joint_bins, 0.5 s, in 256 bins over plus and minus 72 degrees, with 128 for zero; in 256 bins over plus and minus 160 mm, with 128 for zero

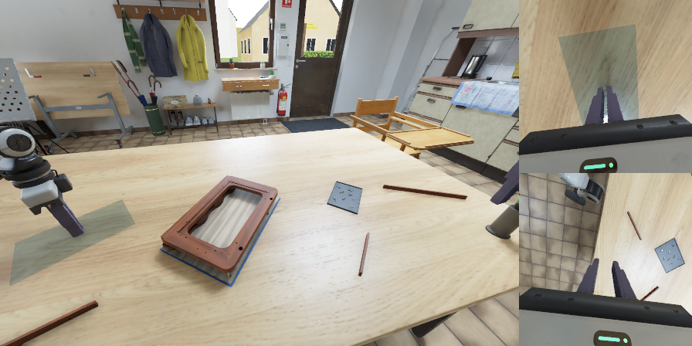R joints 151 68 -122 100 -65 112 -77, 370 -399 238, -1 0 -100, 95 30 -1, 30. L joints 83 65 -76 71 85 -96 141, 499 503 25, 0 0 -100, 71 70 0, 8. Torso joints 204. Base. Camera 159 0 433, 84 0 -55, 0 -100 0

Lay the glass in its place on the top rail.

128 128 128 128 128 128 128 60 137 125 132 127 127 114 121 1 128 128 128 128
